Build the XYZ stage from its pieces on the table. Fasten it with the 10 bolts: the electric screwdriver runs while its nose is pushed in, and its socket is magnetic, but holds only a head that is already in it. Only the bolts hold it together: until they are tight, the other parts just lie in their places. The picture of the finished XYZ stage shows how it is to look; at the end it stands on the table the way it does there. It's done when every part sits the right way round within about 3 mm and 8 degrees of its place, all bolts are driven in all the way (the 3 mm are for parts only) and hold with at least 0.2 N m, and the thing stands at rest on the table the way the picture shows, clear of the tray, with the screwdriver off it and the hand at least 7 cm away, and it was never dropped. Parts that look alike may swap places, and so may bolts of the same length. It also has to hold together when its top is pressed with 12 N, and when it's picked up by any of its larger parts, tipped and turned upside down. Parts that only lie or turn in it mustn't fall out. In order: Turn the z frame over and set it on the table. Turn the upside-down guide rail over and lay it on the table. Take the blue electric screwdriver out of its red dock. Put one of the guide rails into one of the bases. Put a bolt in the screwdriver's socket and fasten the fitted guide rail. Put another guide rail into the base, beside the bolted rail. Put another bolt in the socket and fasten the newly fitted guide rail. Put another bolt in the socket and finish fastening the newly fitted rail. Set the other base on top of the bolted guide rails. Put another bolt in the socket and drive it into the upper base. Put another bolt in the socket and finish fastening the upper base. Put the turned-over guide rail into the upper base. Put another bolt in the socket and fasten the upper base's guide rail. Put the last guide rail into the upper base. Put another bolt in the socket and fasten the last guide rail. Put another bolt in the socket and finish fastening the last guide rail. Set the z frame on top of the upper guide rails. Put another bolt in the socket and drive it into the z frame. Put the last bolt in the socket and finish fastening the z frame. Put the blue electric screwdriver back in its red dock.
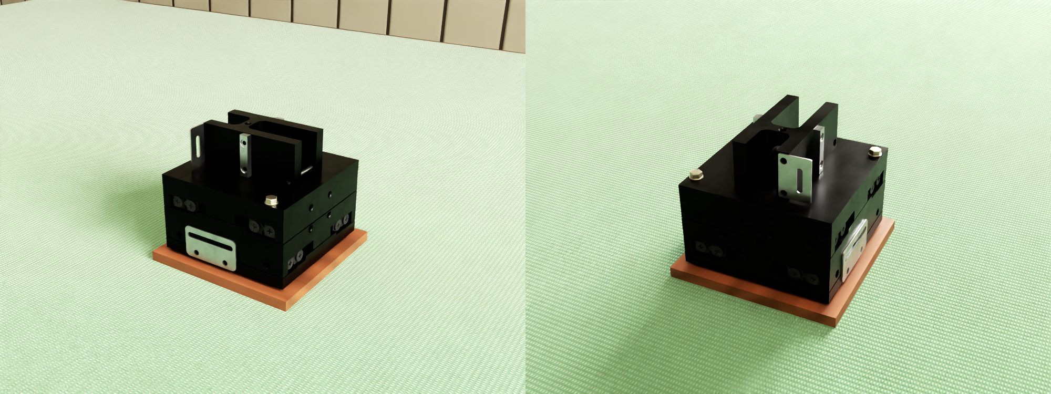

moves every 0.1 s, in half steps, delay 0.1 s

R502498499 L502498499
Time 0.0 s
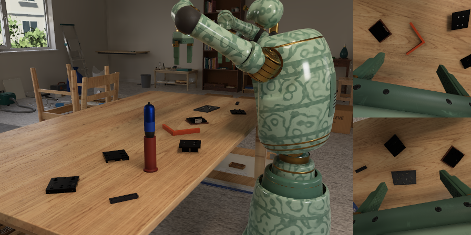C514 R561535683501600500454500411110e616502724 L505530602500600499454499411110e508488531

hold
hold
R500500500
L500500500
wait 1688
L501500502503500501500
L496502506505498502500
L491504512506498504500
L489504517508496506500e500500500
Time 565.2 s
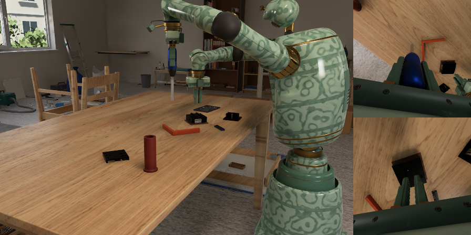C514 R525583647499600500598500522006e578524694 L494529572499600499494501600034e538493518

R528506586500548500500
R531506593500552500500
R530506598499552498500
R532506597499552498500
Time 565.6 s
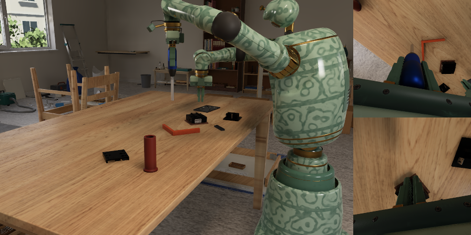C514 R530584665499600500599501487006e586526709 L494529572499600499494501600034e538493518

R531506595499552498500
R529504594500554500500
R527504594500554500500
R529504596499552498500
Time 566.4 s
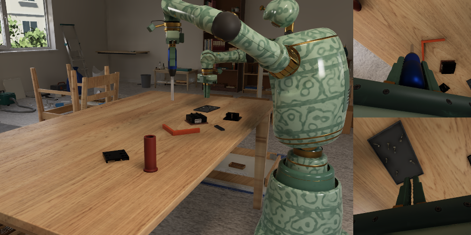C514 R542587705500600500562500422006e608529731 L494529572499600499494501600034e538493518

R523520564502536499500
R514524546502526499500
R508524529500516500500
R505520513
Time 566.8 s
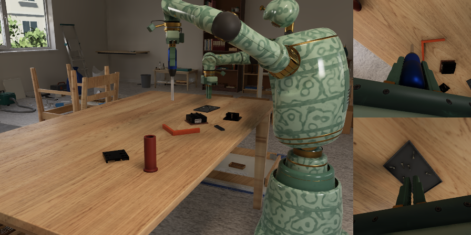C514 R545591717501600500542500409006e615532736 L494529572499600499494501600034e538493518

R501514504
hold
R501502497
R502500499500500500500
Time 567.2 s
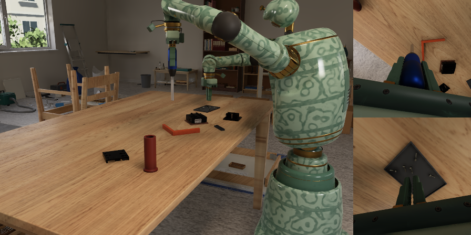C514 R546594718501600500540500408006e616534736 L494529572499600499494501600034e538493518

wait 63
R502500499
R502504499
R502512499500498500500
R502520499
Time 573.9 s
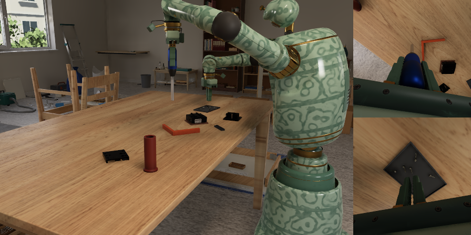C514 R546594718501600500540499408006e616534736 L494529572499600499494501600034e538493518

R502526499500498500500
R502528499500498500500
R502528499
R501526497500498500500
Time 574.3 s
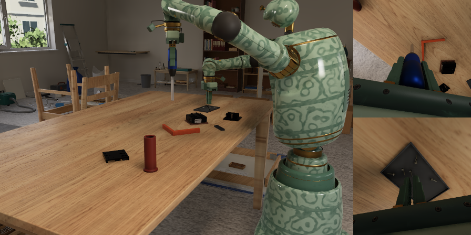C514 R546600718501600500542499409006e616537735 L494529572499600499494501600034e538493518

R501524497
R499520498
R500512500501500502500
R500506500
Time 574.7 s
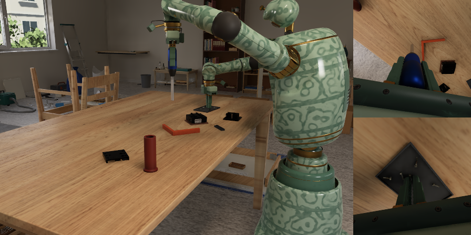C514 R546605718501600500542499409006e615540734 L494529572499600499494501600034e538493518

R501502502
hold
hold
R501502502500500500497
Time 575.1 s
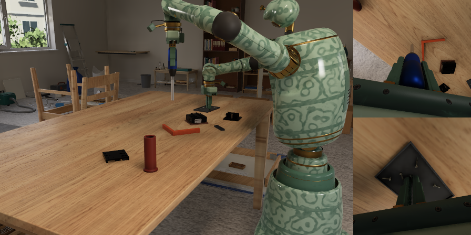C514 R546605718500600500542500409006e615540734 L494529572499600499494501600034e538493518

hold
hold
hold
hold
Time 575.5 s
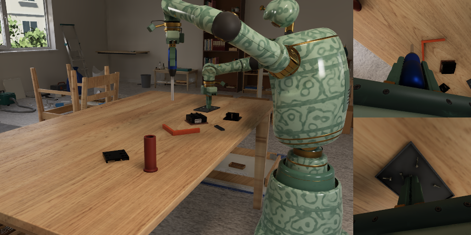C514 R546605718500600500542499409002e615540734 L494529572499600499494501600034e538493518

R502502499500500500505
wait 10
L502498506
R502498499 L505500515503500497500
R502488499 L509504533506500494500
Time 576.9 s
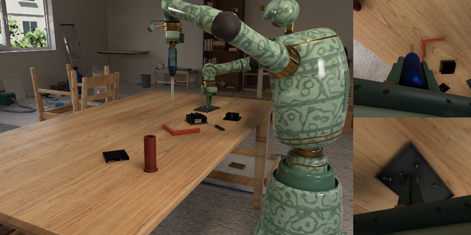C514 R546605718500600500542499409002e615540734 L494529573499600499494501600034e538493518

R502474499500498500500 L515510554509500488500
R500464494499490503500 L520514574512500485500
R497458486498478505500 L525520589515500482500
R495458474494462508500 L526522597517500481500
